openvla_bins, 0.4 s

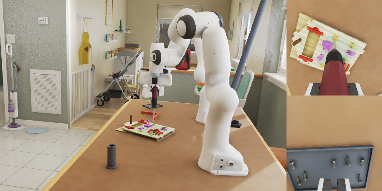R 82 41 2355, -4 98 22, 82 -10 57, 8. L 72 -34 1738, -5 97 22, 99 8 -15, 34. Camera 590, 4 -98 -22

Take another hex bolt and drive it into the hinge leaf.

128 132 129 128 128 128 56 128 130 128 128 128 128 0
